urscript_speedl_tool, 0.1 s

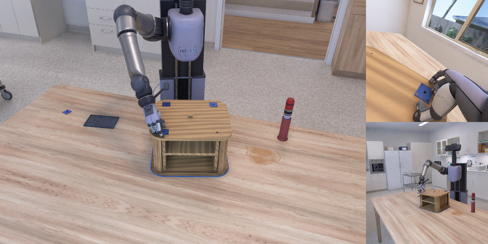R -62 727 1011, 46 89 0, 0 0 -100, 31, tips 12 11 91, 13 71 91, 5 36 62, -8 34 55. Base. Camera 912, 0 56 83, 100 -1 0

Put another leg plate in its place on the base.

speedl(in_tool([0.007, 0.003, -0.017, 0.00, 0.00, 0.00]), a=5)
rq_move(171)
set_thumb([0.005, 0.033, -0.004])
set_index([0.006, -0.032, -0.005])
set_middle([0.000, 0.000, 0.000])
set_ring([0.000, 0.000, 0.000])
set_base([0.000, 0.000, 0.00])
